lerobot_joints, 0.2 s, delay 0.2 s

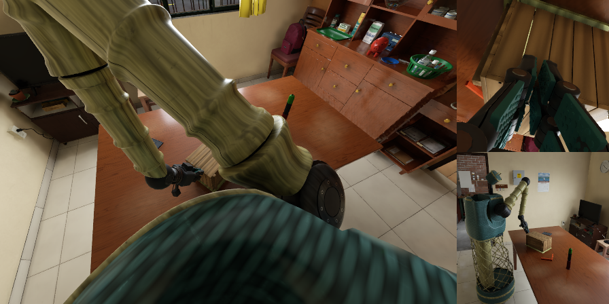R joints 130 -10 16 140 -89 -40 17, 429 -228 167, 3 -58 -81, 100 5 0, 6. Torso joints 740. Base. Head -50 54. Camera 98 -56 819, 38 -45 -81, -76 -65 0
{"j1.pos": 130.4, "j2.pos": -9.5, "j3.pos": 15.6, "j4.pos": 140.0, "j5.pos": -89.0, "j6.pos": -40.1, "j7.pos": 17.4, "grip.pos": 5, "t1.pos": 739.8, "forward.pos": 0.0, "left.pos": 0.0, "turn_left.pos": 0.0, "pan.pos": -49.5, "tilt.pos": 54.0}

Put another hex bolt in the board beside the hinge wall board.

{"j1.pos": 130.1, "j2.pos": -9.7, "j3.pos": 15.5, "j4.pos": 139.9, "j5.pos": -89.3, "j6.pos": -40.0, "j7.pos": 17.7, "grip.pos": 5, "t1.pos": 739.8, "forward.pos": 0.0, "left.pos": 0.0, "turn_left.pos": 0.0, "pan.pos": -49.5, "tilt.pos": 54.0}
